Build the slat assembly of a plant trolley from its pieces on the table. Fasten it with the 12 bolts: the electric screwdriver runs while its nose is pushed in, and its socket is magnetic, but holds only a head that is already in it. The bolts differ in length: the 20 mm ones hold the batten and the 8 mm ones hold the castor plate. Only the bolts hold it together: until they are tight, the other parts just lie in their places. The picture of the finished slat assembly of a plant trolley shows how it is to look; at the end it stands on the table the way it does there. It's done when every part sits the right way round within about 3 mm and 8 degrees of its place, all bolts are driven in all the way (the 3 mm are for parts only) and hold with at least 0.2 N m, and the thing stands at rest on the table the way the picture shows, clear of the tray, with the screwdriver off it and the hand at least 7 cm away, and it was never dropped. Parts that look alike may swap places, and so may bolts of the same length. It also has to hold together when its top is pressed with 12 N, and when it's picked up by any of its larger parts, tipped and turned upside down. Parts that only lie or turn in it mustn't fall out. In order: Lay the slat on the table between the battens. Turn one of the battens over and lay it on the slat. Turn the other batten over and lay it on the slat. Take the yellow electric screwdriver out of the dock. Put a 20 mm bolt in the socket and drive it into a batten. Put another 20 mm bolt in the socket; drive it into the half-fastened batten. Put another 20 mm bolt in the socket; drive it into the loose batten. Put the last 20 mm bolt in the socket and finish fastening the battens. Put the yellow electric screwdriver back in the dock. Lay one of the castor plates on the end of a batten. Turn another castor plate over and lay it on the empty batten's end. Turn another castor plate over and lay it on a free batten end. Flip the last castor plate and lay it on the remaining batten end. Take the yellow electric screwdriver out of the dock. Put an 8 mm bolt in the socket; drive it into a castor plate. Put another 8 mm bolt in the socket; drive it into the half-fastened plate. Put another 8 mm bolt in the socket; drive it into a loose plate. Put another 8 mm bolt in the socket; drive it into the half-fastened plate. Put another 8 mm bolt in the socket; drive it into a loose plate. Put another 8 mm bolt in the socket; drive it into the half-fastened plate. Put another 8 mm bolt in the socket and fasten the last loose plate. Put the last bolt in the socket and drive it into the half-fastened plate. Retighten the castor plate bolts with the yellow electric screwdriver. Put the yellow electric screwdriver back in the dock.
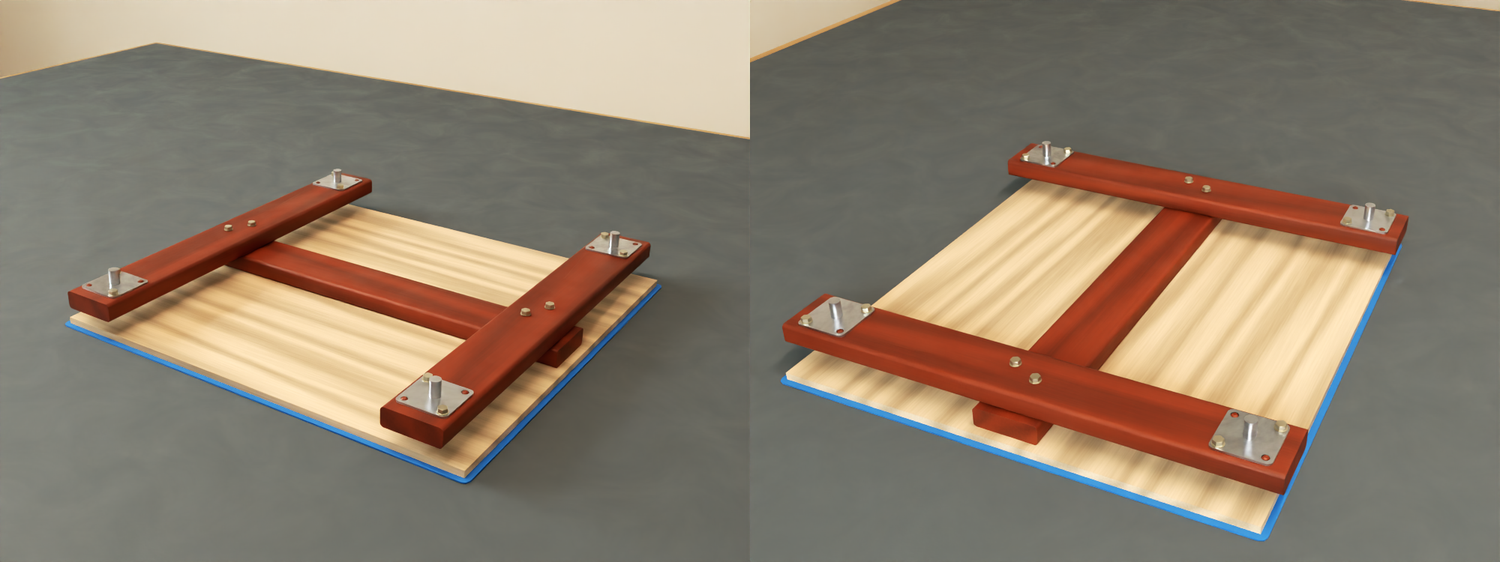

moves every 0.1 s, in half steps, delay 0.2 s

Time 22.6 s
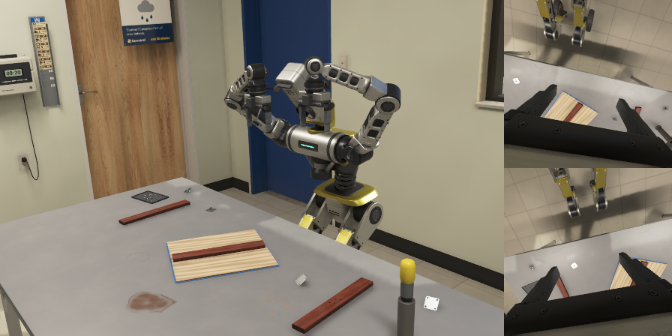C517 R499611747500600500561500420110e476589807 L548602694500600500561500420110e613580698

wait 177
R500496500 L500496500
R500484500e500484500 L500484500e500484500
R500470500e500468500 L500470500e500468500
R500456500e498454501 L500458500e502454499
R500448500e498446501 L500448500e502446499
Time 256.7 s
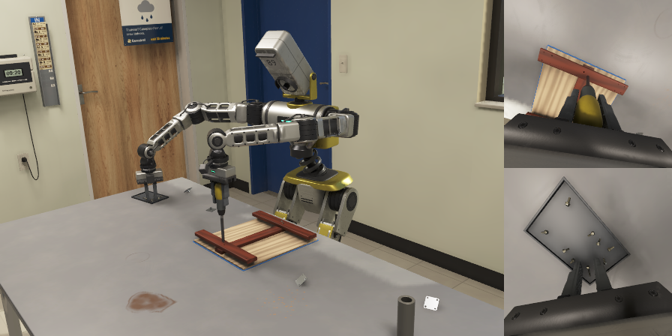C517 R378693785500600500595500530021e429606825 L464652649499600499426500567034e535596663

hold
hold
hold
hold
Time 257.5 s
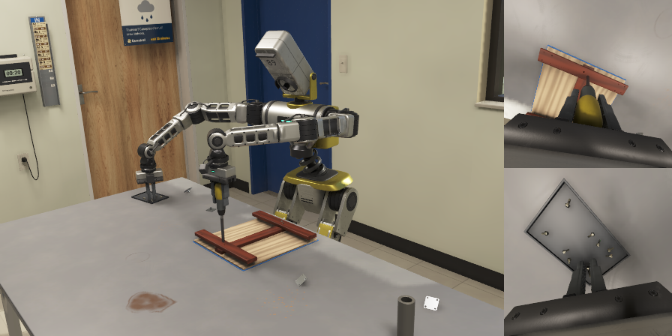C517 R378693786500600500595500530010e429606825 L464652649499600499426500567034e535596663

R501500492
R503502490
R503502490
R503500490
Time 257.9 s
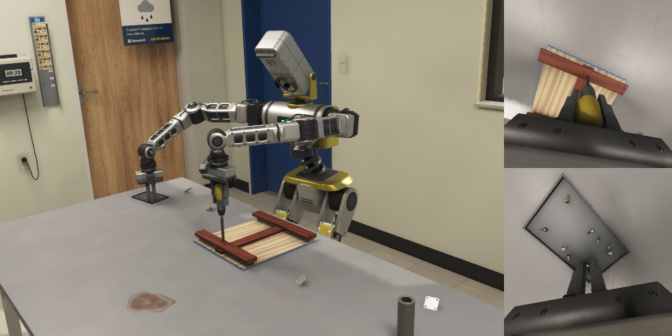C517 R379693784500600500595500530010e429606825 L464652649499600499426500567034e535596663

R503498490
R503498490
R503500493
hold
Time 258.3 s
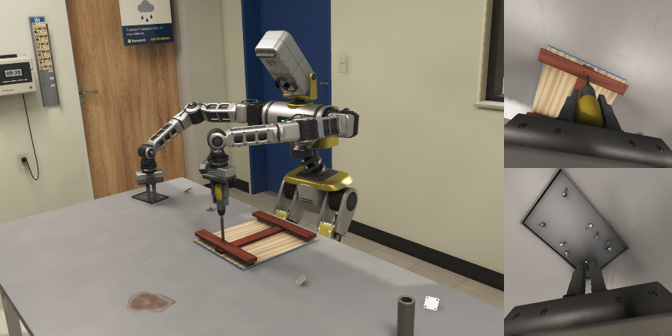C517 R379693782500600500595500530010e429606824 L464652649499600499426500567034e535596663

hold
R500504500
R500506500
hold
hold
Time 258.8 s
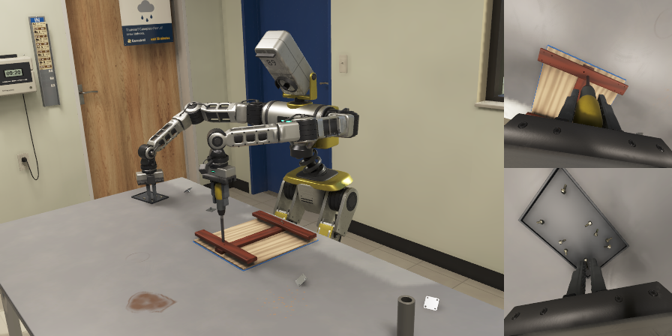C517 R380693782500600500595500530010e429606823 L464652649499600499426500567034e535596663

hold
hold
hold
hold
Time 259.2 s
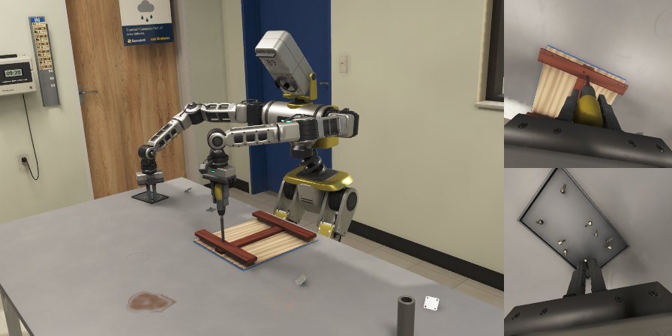C517 R380693782500600500595500530010e429606823 L464652649499600499426500567034e535596663

hold
hold
hold
hold
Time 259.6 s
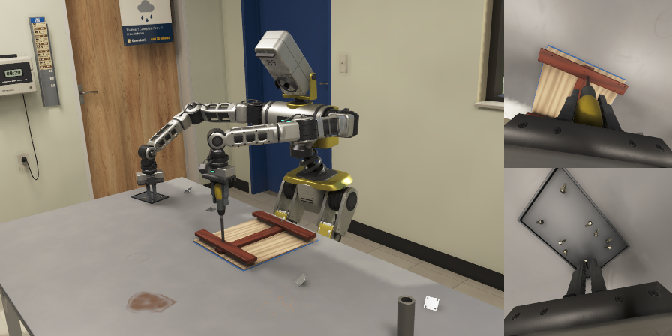C517 R380693782500600500595500530010e429606823 L464652649499600499426500567034e535596663

R500498500
R499496498500502500500 L499508498
R498496497500506500500
R499498496500508500500
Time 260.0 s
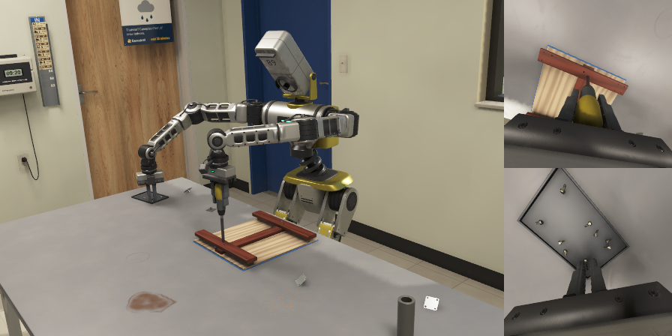C517 R380693782500600500596500530010e429606823 L464652649499600499426500567034e535596663

R499500496500510500500 L500510500
R499502496500510500500
R498504497 L499510498
R499506498
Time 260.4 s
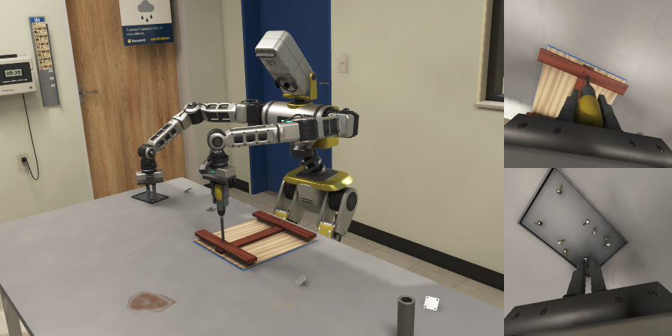C517 R379693781500600500597500525010e429606823 L464652649499600500426500567034e535596663

R499506498 L497510500
hold
hold
R499502498500500500497
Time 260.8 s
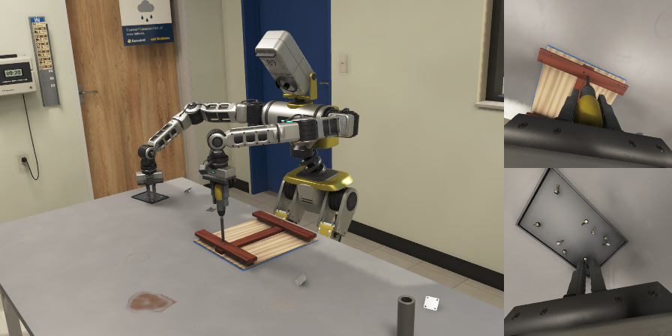C517 R380693781500600500598500522010e428606823 L464652649499600500426500567034e535596663

L500510500
hold
R500502500
hold
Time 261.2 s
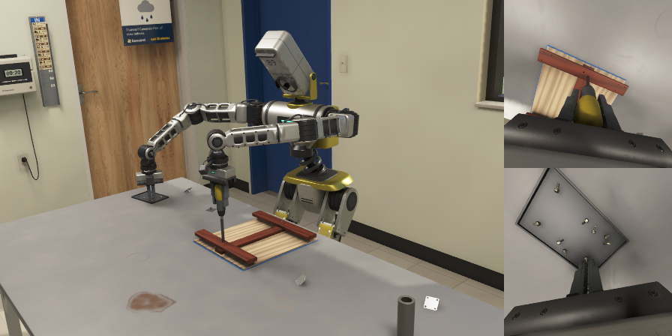C517 R379693781500600500598500522004e428606823 L464652649499600500426500567034e535596663

hold
R500500500500500500495
hold
hold
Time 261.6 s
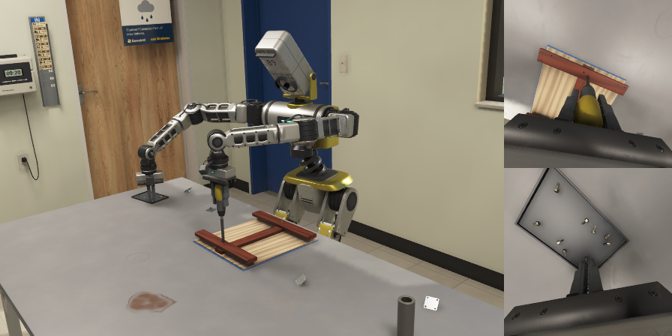C517 R379693781500600500598500522004e428606823 L464652649499600499426500567034e535596663

hold
hold
hold
hold
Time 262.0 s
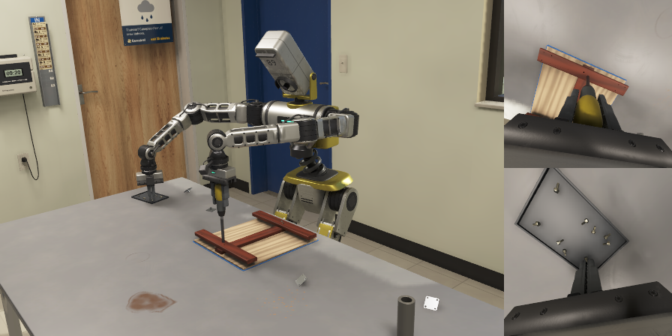C517 R379693781500600500598500522002e428606823 L464652649499600499426500567034e535597663

hold
L500508500500502500500
hold
hold
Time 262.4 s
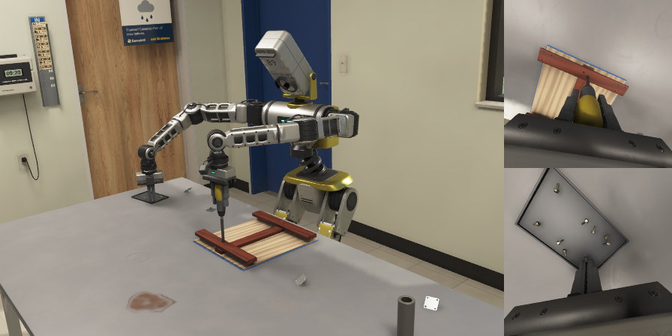C517 R379693781500600500598500522002e428606823 L464652649499600499426500567034e535597663

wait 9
R500490500 L500500500
R500476500 L500494500
R510464493498490497500 L500490500
R521460482494478495500 L500486500
R538466460487458489500 L500478500
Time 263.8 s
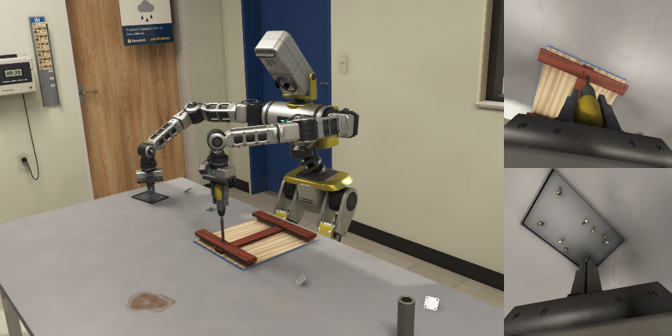C517 R380690781500600500597500523002e429606824 L464652649499600500426500568034e535596663

R554476441479436485500 L501474502
R567482432473424483500 L501464504
R573482430468422486500 L501450512
R576484428463422490500 L506444532
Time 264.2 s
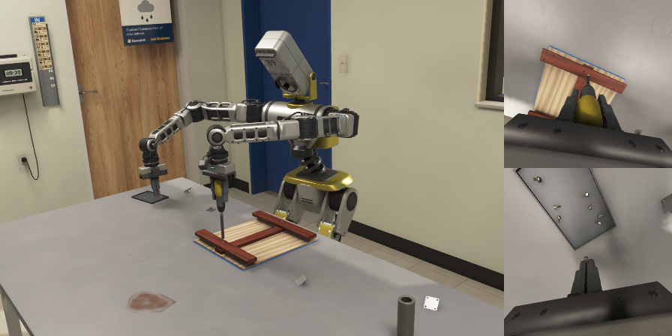C517 R389684771510599491583497556002e430605826 L464648649499600500426500568034e535595663

R574484429460422492500 L513446555
R574482429456424495500 L518446569
R573482427453426500500 L520446575e520458500
R571482428450428502500 L521444576
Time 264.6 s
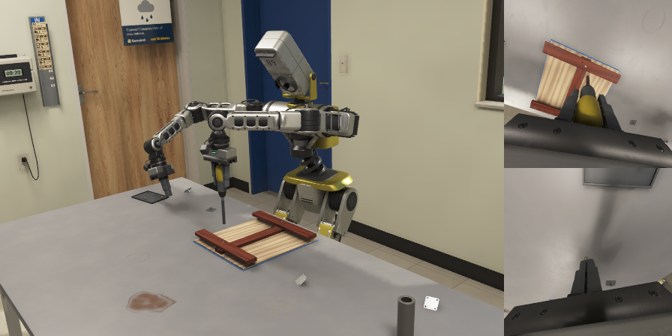C517 R404680756527593475539513591002e429606825 L466637657499600499426500568034e537589663

R571482428446430504500 L521446576
R571480428443434507500 L520446575
R573478427441436511500 L521446574
R571476428438438513500 L521448574
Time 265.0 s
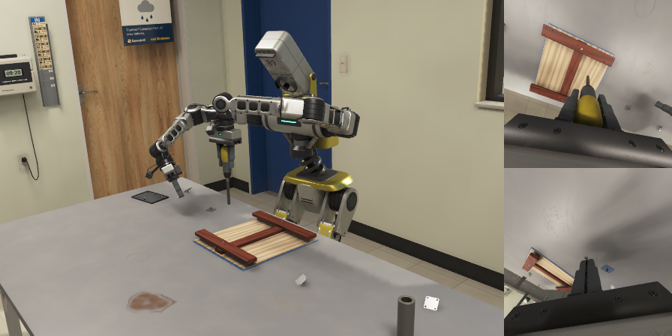C517 R420676740543581460489548587002e429608823 L470625673499600499426500568034e541580663

R571476431436442514500e492514476 L519458567
R569476432434446518500 L512482548
R569472432431450521500 L505506524
R571474434429454522500 L501510504500500500500
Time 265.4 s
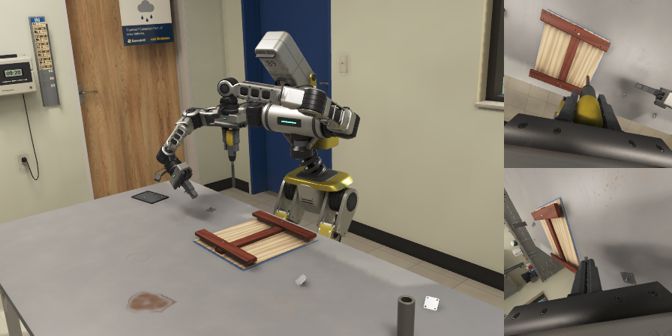C517 R435671725556565449453576545002e427611818 L474616688499600499426500568034e542574666

R569474432428458523500 L500506500
R568476431424462525500
R569476428423466526500
R570476429421470528500
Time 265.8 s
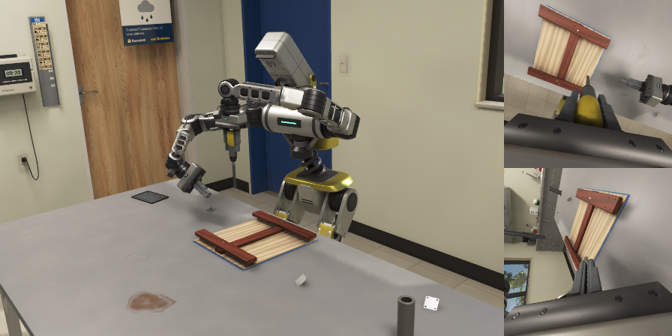C517 R450665711566546440434574485002e426618813 L475617690499600499426500568034e542574666

R568476431421476528500
R566480435422482529500
R562480440426486527500
R547484453444490521500
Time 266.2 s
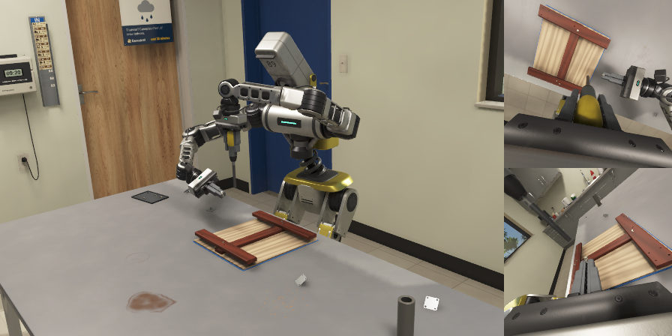C517 R465661695572523434431537438002e428630803 L474617690499600499426500568034e542574666

R529490469463496514500
R514494485480498507500
R505498496492500503500
hold
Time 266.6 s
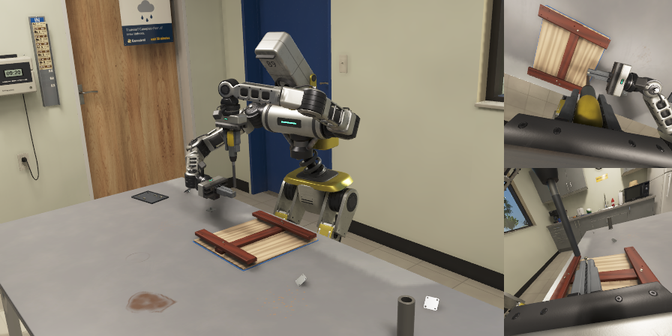C517 R474658687573509433432502426002e432642795 L474617690499600499426500568034e542574666

hold
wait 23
L499498498
L496500491
L493504483
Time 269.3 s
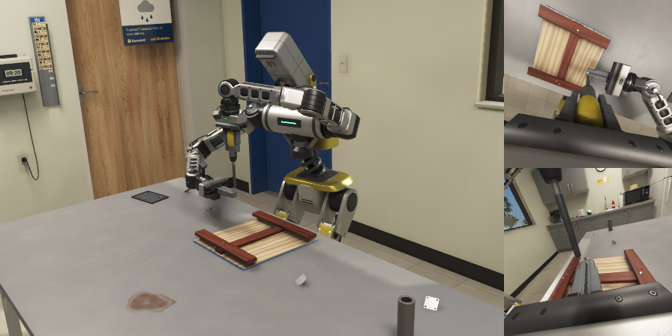C517 R474657686573508433432500426002e433643795 L474617690499600499426500568034e542574666

L494506485
L497506492
L499506498
L499506498
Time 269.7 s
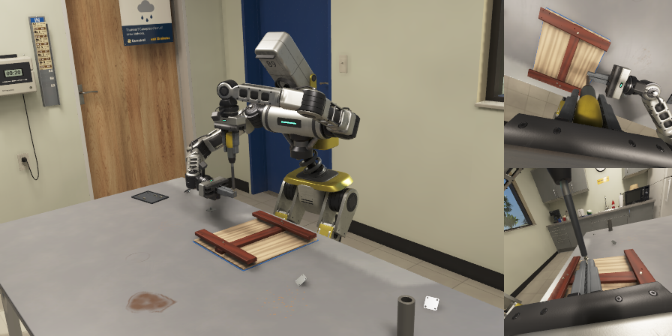C517 R474657686573508432432500426002e433643795 L473618687499600499426500568034e542575666

L500506497
L502506499
L502508499
hold
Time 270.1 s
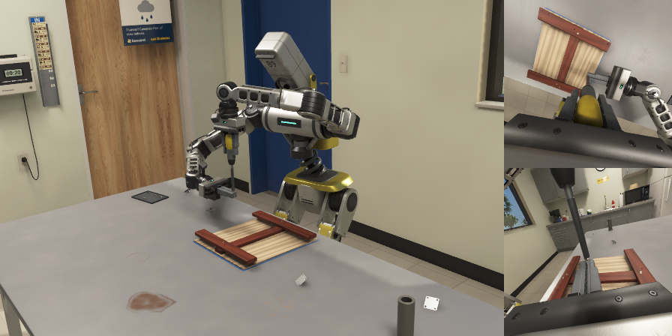C517 R474658687573509432432500426002e433643795 L473620687499600500426500568034e542576666

L500508500
L500508500
L502510499
L502510499
